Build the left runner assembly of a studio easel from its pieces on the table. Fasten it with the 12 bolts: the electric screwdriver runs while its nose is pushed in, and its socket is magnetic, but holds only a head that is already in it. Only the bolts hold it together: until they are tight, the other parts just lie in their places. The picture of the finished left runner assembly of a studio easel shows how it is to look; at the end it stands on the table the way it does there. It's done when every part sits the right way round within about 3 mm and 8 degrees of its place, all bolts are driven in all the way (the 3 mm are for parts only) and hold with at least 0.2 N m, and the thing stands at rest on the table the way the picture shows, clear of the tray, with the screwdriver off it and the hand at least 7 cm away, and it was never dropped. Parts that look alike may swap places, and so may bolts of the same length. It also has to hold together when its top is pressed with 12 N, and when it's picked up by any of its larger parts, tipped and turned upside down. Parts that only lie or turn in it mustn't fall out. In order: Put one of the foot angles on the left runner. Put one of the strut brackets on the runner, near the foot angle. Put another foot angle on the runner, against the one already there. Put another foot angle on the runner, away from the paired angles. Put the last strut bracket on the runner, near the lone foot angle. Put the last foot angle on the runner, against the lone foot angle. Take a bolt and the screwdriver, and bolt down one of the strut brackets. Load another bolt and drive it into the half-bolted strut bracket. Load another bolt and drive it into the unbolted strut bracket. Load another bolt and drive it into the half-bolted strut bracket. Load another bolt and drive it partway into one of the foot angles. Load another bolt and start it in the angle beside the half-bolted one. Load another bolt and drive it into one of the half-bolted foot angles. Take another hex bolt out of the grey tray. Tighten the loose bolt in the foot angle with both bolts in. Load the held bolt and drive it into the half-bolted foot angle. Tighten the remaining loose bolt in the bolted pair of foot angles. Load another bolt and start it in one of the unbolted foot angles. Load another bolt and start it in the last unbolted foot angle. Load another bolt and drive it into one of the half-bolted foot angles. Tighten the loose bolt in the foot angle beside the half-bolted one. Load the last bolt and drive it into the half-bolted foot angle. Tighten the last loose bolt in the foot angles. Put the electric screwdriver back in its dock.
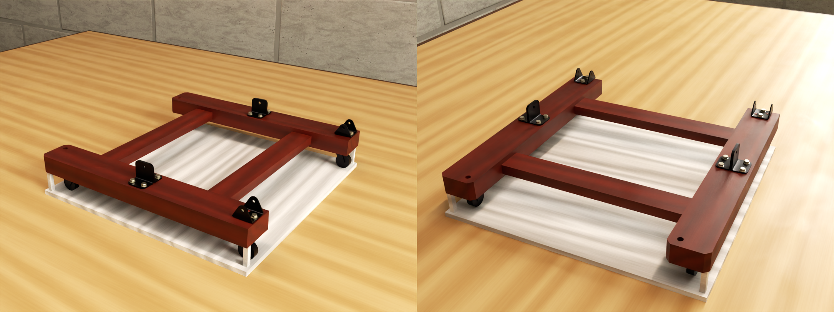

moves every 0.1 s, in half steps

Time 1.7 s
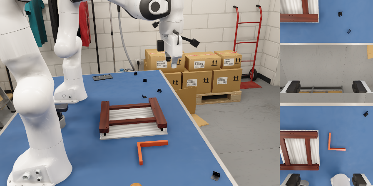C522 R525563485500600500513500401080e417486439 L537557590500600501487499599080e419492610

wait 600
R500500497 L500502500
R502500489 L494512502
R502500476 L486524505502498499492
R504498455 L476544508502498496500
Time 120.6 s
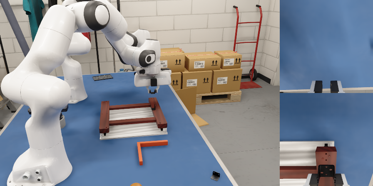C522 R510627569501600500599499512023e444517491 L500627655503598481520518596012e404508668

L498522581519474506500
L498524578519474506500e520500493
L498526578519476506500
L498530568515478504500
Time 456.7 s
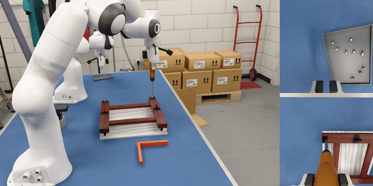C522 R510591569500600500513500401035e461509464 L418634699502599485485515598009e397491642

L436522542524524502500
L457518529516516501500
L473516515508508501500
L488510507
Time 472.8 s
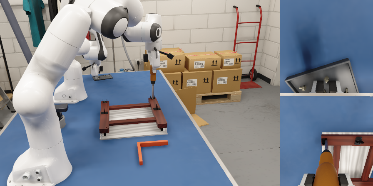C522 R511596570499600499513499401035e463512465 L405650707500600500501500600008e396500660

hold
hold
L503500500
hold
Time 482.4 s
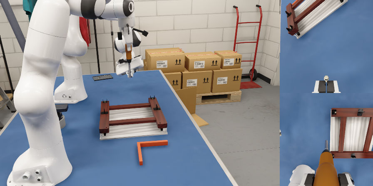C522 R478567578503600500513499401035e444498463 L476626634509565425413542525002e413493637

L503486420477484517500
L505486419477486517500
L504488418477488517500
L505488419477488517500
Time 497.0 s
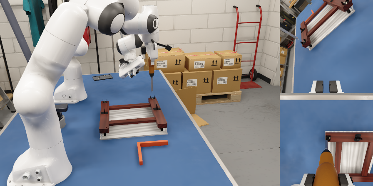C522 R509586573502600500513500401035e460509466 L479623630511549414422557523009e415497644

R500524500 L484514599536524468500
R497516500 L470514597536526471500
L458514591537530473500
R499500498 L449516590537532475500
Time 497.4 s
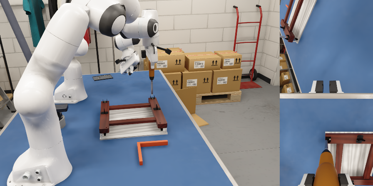C522 R509591573503600500513500401035e461510466 L473626653509570429446563556009e412495643

L443516587538534477500
L434516586536534478500
L433514584536536481500
L433516584535536484500
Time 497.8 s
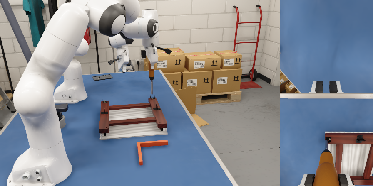C522 R509591573503600500513500401035e461510466 L462629670507583445471554579009e408493642

L436514585535538484500
L436512585535540487500
L437512584534540489500
L437514584534542492500
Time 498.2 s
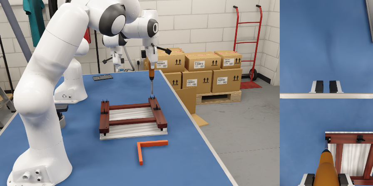C522 R509591573503600500513500401035e461510466 L449631688505594466502534594009e404493643

L436516582534542495500
L435514580533542498500
L440518574532538499500
L449522565527534500500
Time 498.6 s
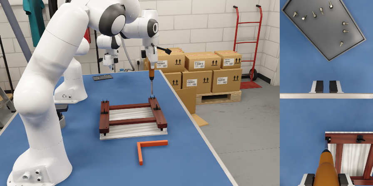C522 R509591573503600500513500401035e461510466 L435634705502599488533511594009e402494647

L463524547518524501500
L477518529511514502500
L492512513507506502500
L498506504
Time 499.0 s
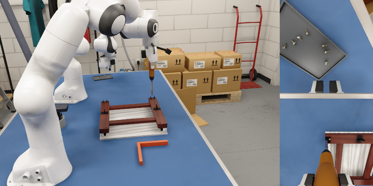C522 R509591573503600500513500401035e461510466 L428638715500600500547500588009e402497652

hold
L499500498500500500500
hold
hold
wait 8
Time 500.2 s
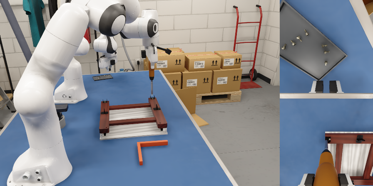C522 R509591573503600500513500401035e461510466 L428639715500600500547500588009e402497652

hold
hold
hold
hold
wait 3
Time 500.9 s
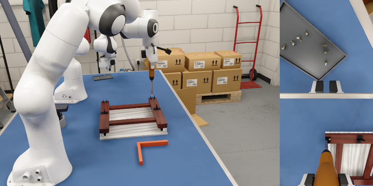C522 R509591573503600500513500401035e461510466 L428639715500600500547500588009e402497652

hold
hold
hold
hold
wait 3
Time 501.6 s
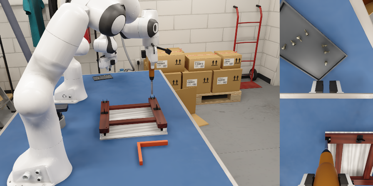C522 R509591573503600500513500401035e461510466 L428639715500600500547500588009e402497652

hold
hold
hold
hold
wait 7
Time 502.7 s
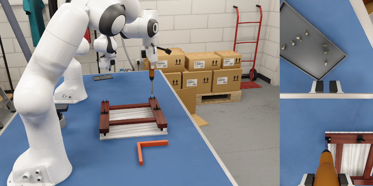C522 R509591573503600500513500401035e461510466 L428639715500600500547500588009e402497652

hold
hold
hold
hold
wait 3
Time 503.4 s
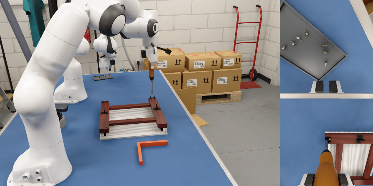C522 R509591573503600500513500401035e461510466 L428639715500600500547500588009e402497652

hold
hold
hold
hold
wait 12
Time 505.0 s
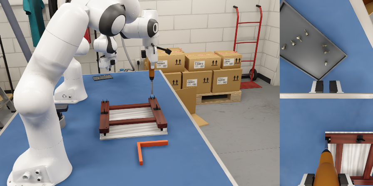C522 R509591573503600500513500401035e461510466 L428639715500600500547500588009e402497652

hold
hold
hold
hold
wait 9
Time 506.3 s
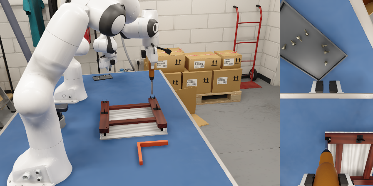C522 R509591573503600500513500401035e461510466 L428639715500600500547500588009e402497652

hold
hold
hold
hold
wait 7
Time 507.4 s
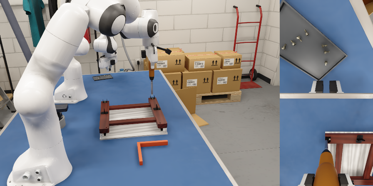C522 R509591573503600500513500401035e461510466 L428639715500600500547500588009e402497652

hold
hold
hold
hold
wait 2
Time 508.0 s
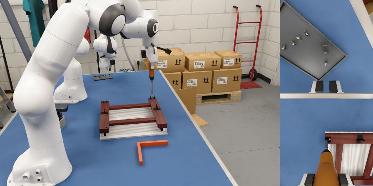C522 R509591573503600500513500401035e461510466 L428639715500600500547500588009e402497652

hold
hold
hold
hold
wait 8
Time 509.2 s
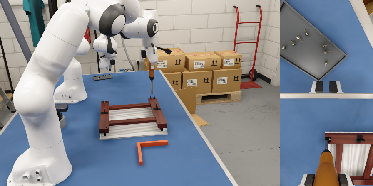C522 R509591573503600500513500401035e461510466 L428639715500600500547500588009e402497652

hold
hold
hold
hold
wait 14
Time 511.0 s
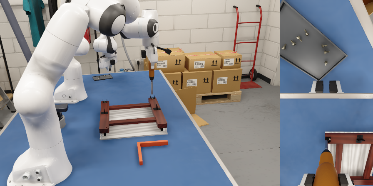C522 R509591573503600500513500401035e461510466 L428639715500600500547500588009e402497652

hold
hold
hold
hold
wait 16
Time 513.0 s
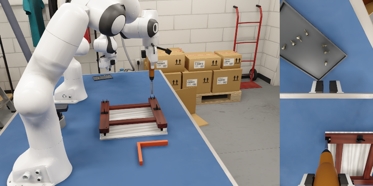C522 R509591573503600500513500401035e461510466 L428639715500600500547500588009e402497652

hold
hold
hold
hold
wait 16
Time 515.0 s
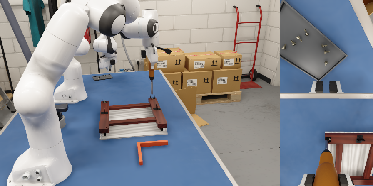C522 R509591573503600500513500401035e461510466 L428639715500600500547500588009e402497652

hold
hold
hold
hold
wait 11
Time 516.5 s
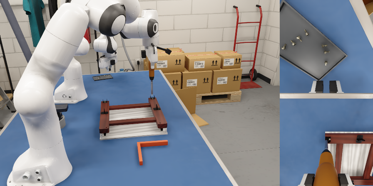C522 R509591573503600500513500401035e461510466 L428639715500600500547500588009e402497652

hold
hold
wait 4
L500502500
R503504500 L498506501
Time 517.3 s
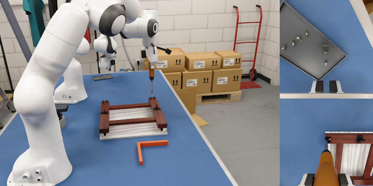C522 R509591573503600500513500401035e461510466 L428639715500600500547500588009e402497652

R504510499501500502500 L497514500500502500500
R502512499 L496522501500506500500
R500508500 L494530502500506500500
R498506501 L492532503500506500500
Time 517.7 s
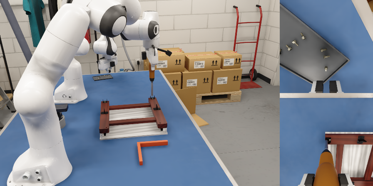C522 R509593573502600501513500401035e461511466 L427643715500600500550500587009e403499656

R500504500 L494530502
R500502500 L497520502
R500502500 L500512500
R500502500 L500506500
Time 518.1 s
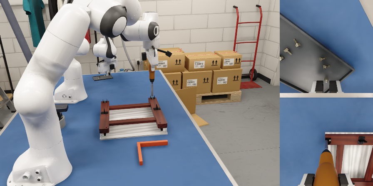C522 R509594573502600501513500401035e462511466 L427648715500600500551500586009e404502660

R500504500 L500508500
R501504502 L500508500
R500506500 L502508499
R500504500
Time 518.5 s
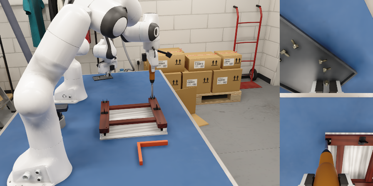C522 R509595573502600500513500401035e462512467 L427649715500600500551500586009e404503661

L500502500
R500502500
hold
L500500500500502500491
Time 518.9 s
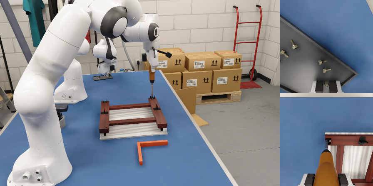C522 R509596573502600500513500401035e462512467 L427650715500600500551500586009e405503662

hold
L500500500500500500500
hold
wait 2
L498500501
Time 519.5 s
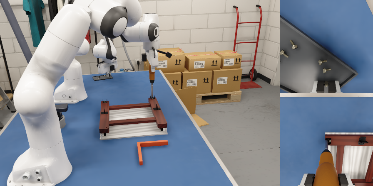C522 R509596573502600500513500401035e462512467 L427650715500600500552500586006e405503662

hold
L495502504
L494502505
L491502504
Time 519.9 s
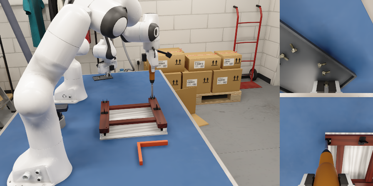C522 R509596573502600500513500401035e462512467 L426650716500600500552500585006e404504662

L491502504
L491502504
L494500502
L496500501
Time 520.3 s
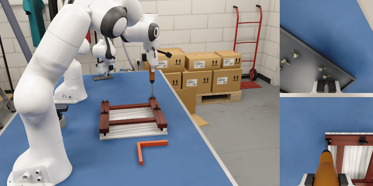C522 R509596573502600500513500401035e462512467 L424650717500600500552500586006e403504662

hold
L500502500500500500515
L500500500500500500503
L502500499
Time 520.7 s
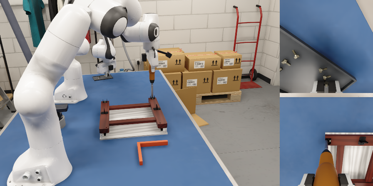C522 R509596573502600500513500401035e462512467 L424650717500600500552500586006e403504662

hold
L506502498
L508502497
L510500493
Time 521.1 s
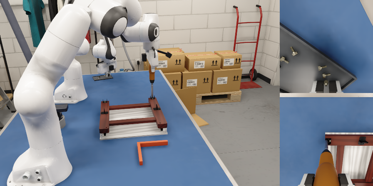C522 R509596573502600500513500401035e462512467 L425650716500600500552500586008e404504662

L508498494
L508498494
L505500496
L503502498
